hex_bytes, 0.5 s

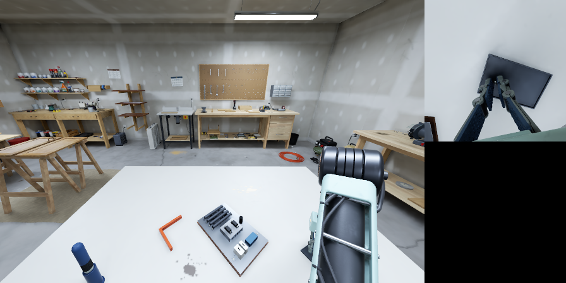R 462 693 412, -1 100 -1, 85 0 -53, 12. Base. Camera 721, 0 37 93, 100 0 0

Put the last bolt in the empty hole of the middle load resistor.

8027FD83F800800800F54800800800
